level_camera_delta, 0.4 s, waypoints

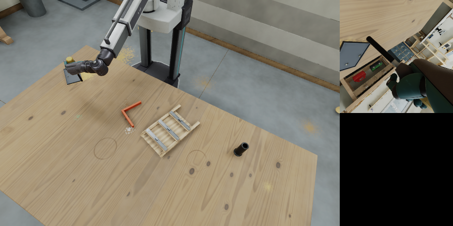R -518 763 808, -62 6 79, -74 30 -60, 0, tips 36 64 102, 19 31 74, 5 29 74, -8 26 68, -20 28 67. Base. Camera 943, 6 84 54, 100 -7 0

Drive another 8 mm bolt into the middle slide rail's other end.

R425517572493530502500t498502499i500500492m500500500r500501492l503501485 B500500500
